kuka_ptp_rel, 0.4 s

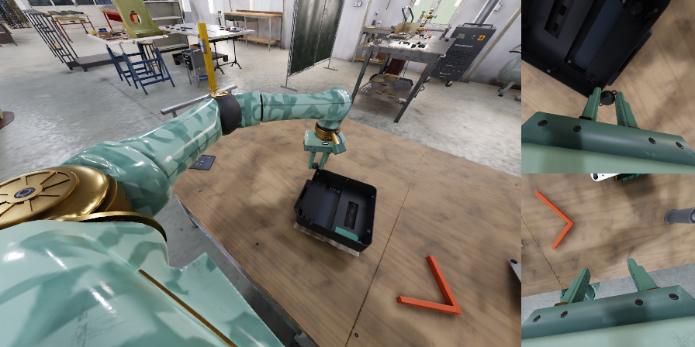R joints 79 73 -57 119 138 -131 -88, 420 -360 220, 0 0 -100, 0 -100 0, 67. L joints 94 31 -87 70 119 -107 111, 606 216 134, -1 0 -100, -61 80 1, 27. Torso joints 267. Base. Head 43 46. Camera 155 55 543, 51 48 -72, 68 -73 0

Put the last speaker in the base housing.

R: PTP_REL {A1 0.06, A2 -0.03, A3 -0.03, A4 0.04, A5 0.05, A6 -0.05, A7 0.11}
L: PTP_REL {A1 -0.81, A2 -8.28, A3 -0.35, A4 -11.88, A5 -1.34, A6 2.33, A7 3.32}
L: GRIP(0.5)
